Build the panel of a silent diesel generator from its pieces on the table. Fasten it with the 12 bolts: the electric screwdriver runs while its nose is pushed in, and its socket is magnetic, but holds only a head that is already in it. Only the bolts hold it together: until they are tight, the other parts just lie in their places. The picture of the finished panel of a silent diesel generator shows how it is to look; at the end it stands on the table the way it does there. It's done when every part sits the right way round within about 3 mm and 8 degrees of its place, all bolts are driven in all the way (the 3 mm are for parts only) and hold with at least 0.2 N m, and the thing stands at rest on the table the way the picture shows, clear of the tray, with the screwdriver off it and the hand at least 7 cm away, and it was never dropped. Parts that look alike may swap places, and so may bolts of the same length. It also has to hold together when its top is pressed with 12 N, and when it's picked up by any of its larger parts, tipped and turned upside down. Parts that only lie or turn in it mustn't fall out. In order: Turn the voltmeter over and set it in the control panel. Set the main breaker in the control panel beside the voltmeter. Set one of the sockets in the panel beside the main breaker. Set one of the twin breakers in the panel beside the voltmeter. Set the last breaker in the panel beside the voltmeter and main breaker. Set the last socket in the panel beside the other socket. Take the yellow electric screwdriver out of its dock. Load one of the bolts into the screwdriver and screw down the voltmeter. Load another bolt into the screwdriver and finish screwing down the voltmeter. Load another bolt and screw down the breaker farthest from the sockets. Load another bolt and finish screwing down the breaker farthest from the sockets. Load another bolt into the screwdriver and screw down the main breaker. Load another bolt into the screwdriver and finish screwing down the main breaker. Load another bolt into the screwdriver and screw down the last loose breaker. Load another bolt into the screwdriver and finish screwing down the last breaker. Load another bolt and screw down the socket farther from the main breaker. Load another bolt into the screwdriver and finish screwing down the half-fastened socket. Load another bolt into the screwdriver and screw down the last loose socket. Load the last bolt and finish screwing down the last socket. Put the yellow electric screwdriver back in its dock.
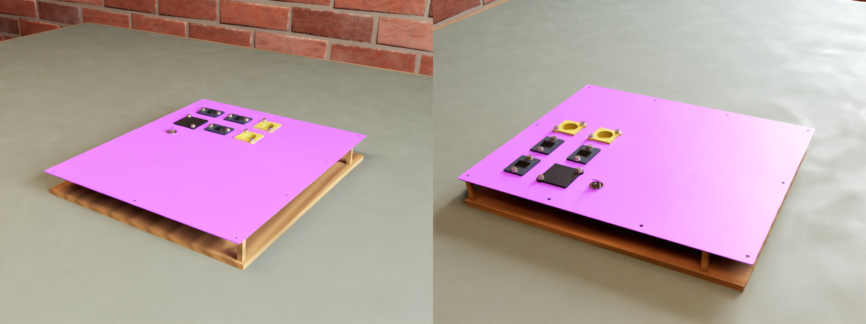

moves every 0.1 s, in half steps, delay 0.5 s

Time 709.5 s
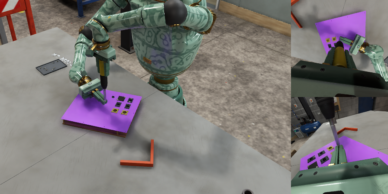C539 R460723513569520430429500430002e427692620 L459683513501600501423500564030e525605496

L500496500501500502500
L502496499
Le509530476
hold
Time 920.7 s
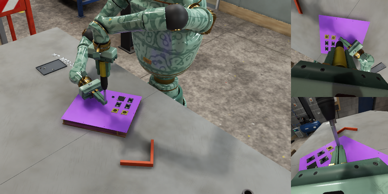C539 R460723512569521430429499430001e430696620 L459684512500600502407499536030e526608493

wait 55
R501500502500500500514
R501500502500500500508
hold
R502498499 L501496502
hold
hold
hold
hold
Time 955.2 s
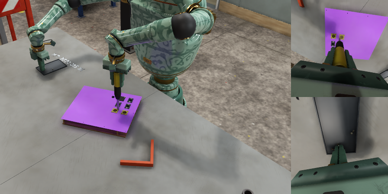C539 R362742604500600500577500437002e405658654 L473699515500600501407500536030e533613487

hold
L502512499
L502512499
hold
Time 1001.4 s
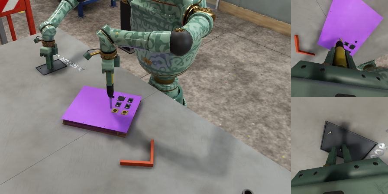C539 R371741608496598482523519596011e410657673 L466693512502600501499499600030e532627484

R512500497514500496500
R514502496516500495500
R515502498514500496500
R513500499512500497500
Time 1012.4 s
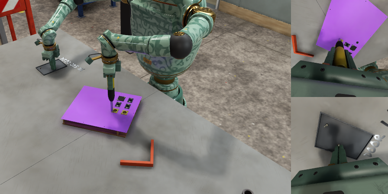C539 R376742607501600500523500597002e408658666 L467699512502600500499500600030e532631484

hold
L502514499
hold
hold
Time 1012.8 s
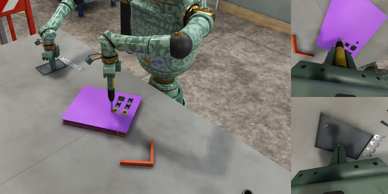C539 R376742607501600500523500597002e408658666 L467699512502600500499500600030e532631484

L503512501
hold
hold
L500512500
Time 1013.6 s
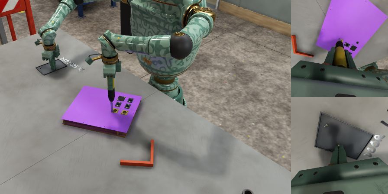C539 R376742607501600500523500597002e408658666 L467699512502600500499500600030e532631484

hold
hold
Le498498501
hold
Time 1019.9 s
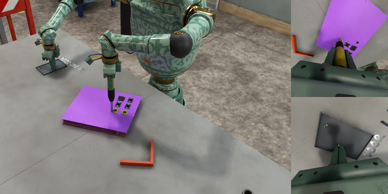C539 R376742607501600500523500597002e408658666 L467699512502600500499500600030e532630484

R500494500 L500510500
R500484500 L500502500
R500472500 L502488499
R502456496499498498500 L503472501
R508450490496492498500 L501460502
R516454484494484494500 L497454502
R526466470490474492500 L490456499
R541480452483462487500 L482456497
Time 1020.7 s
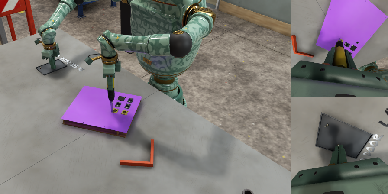C539 R376740607501600500523500597002e408658666 L467698512502600500499500600030e532629484

R552490439477450486500 L476458495
R560494432473444486500 L475464494500498500500
R561494431467444487500 L479474496
R566494431465444488500 L485482498
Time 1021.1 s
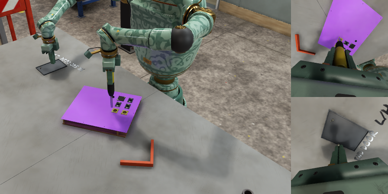C539 R378731605503600497517502598002e408654668 L467691512502600500499500600030e532625485

R564492432463444492500 L490488499
R561492431460446496500 L497492499
R561492431459448497500 L502496499501498502500
R563494430457450498500 L503498501
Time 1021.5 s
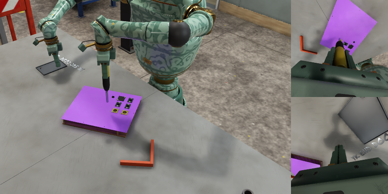C539 R390727591518597483478520595002e407655666 L461682510503600501498499600030e529620487

R563494430453452500500 L501498502500500500500
R561494431451454504500
R561494431449456505500
R562492433449458507500
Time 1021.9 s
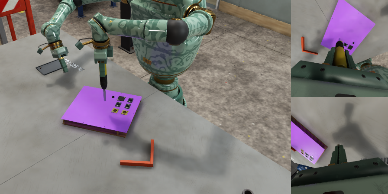C539 R402726577531590469448543574002e407659662 L459681510502600500498500600030e528619488

R561492434447460508500
R561492434445462509500
R561494434444466512500
R561490434441470514500
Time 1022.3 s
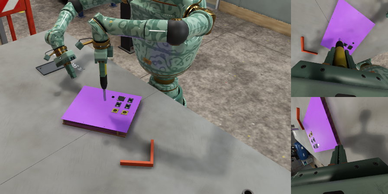C539 R417724560547575454426562526002e408666656 L460681510502600501497499600030e528619488

R558488433441472514500
R556488434440476517500
R555490437440478517500
R555494439442482516500
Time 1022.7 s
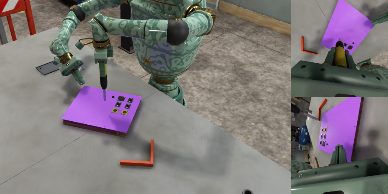C539 R430723546558558443421557478002e410675648 L460681510502600501497499600030e528619488

R554496442450488514500
R546500449467494511500
R541504455481496507500
R540510462490498503500
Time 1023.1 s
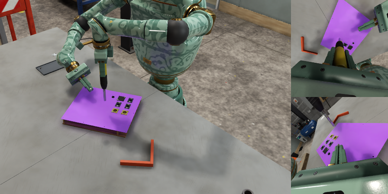C539 R441721533565540435424534445002e417686639 L460681510502600501497499600030e528619488

R534510471
R521508481
R512504488
hold
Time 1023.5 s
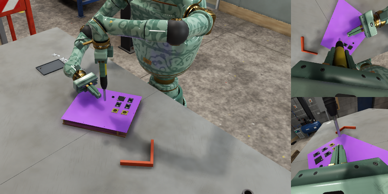C539 R452720520569522431428504430002e426695628 L460681510502600501497499600030e528619488

hold
hold
hold
hold
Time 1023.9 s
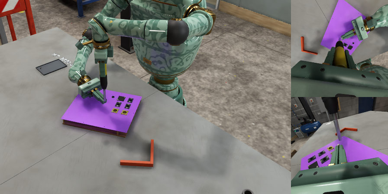C539 R459722513569520430429500430002e431697622 L460681510502600501497499600030e528619488

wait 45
L502498503
L501500506
L502500511
L500500512
L500502512
L502502511
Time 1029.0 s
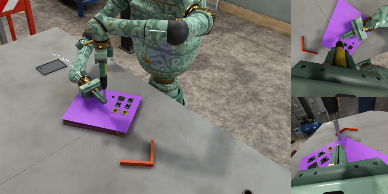C539 R459722513569520430429500430002e431697621 L460681510502600501497499600030e528619488

L501504506
L499504503
L501504502
L503496501
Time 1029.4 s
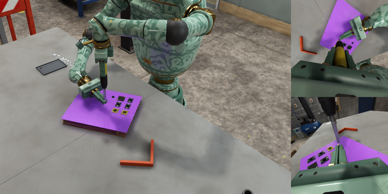C539 R459722513569520430429500430002e431697621 L460681512502600501497499600030e527619488

hold
hold
hold
hold
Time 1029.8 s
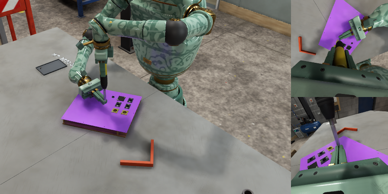C539 R459723513569521430429500430002e431697621 L459683513502600501497499600030e527620489

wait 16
L499498503
hold
L499500503
hold
hold
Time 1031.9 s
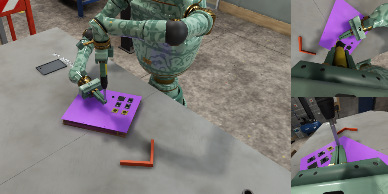C539 R459722512569520430429500430002e431697621 L460682513502600501497499600030e527620489

L500498500
L502498499
L504498500
L503498501
L501498502500496500500
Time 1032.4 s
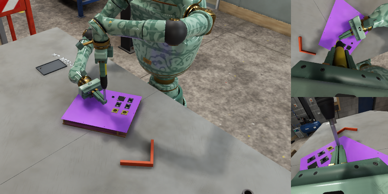C539 R459723513569521430429500430002e431697621 L459683513502600501497499600030e526620489

L499498503500482500500
L501500502500468500500
L501498502500462500500
L501498502500462500500
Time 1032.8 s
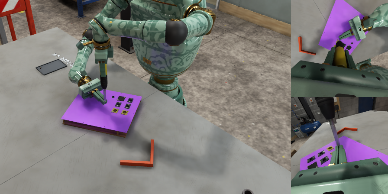C539 R459722512569521430429500430002e431697621 L459683513502600501498499600030e527620489

L501498502500462500500
L501496502500462500500
L501498502500462500500
L501498502500462500500
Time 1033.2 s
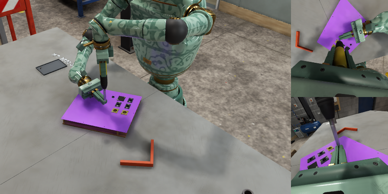C539 R459722513569521430429500430002e431697621 L459683513502600501481499598030e527619489

L501498502500462500500
L501498502500462500500
L501498502500462500500
L501498502500462500500
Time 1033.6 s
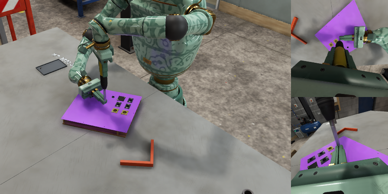C539 R459722513569520430429500430001e431697621 L459683513501600501457499590030e527616490

L501498502500462500500
L501498502500462500500
L501498502500462500500
L501498502500466500500
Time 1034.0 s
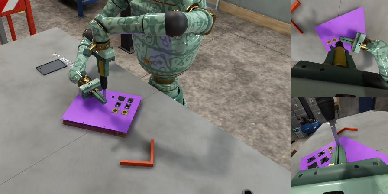C539 R459722513569520430429500430001e431697621 L459683513501600501430500571030e526613491

L501498502500480500500
hold
hold
hold
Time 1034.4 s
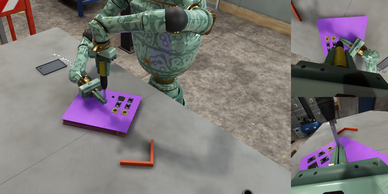C539 R459722513569520430429500430002e431697621 L459683513501600501412500548030e526610493

hold
hold
hold
hold
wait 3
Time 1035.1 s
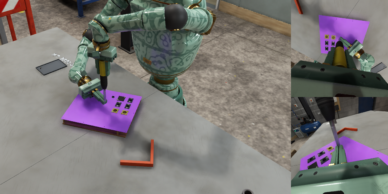C539 R459722513569520430429500430001e431697621 L459683513500600501407500537030e526608494

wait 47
R501500502500500500514
R501500502500500500508
hold
R500498500
hold
hold
hold
hold
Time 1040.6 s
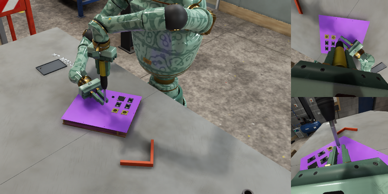C539 R459722513569520430429500430008e431697621 L459683513501600501407500537030e526608494

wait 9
R499498503
R493496511
R483492522
R466490537502500499500
R453490547509502495500 L503496501
R448492554522506489500 L504490500
R447494555536510483500 L515488498
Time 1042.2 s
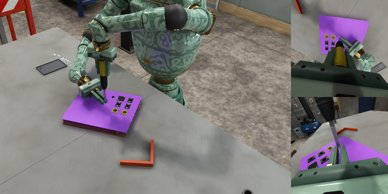C539 R459722513569521430429500430008e431697621 L459683513500600501407500537030e526608494

R446500551548514476500 L537490499
R447504548555518472500 L556496499
R449502547559522470500 L566500498
R449502547561524470500 L571504497
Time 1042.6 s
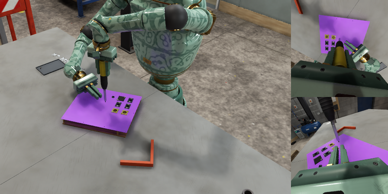C539 R451721521568522430428505431008e427695628 L459683513501600501407500537030e526608493

R449504547560528471500 L570504496
R449506547559530474500 L562508498
R449504547559534474500 L547514500
R449504547557536475500 L529524501
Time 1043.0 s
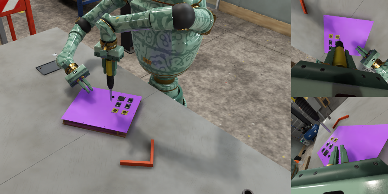C539 R440721531566534433425537445008e419688637 L466682512500600501407500537030e532606491

R449506547556538476500 L514534501
R449506547554540477500 L505536501
R449504547552544478500 L503526501
R447504548553546480500 L501514502
